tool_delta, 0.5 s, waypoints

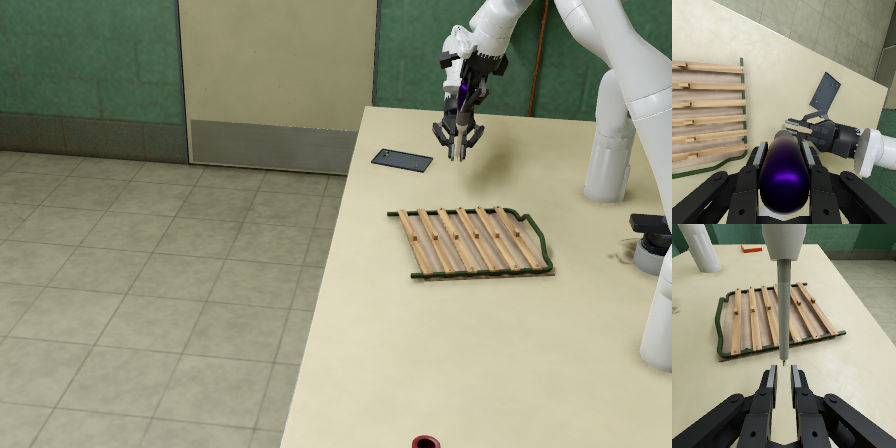R 318 768 1784, -9 56 -82, -99 0 11, 15. L 307 598 1687, -17 92 34, -12 -37 92, 36. Camera 884, 1 48 88, 100 -3 0

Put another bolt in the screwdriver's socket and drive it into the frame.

R495505472496495523497 L522445467508502502464
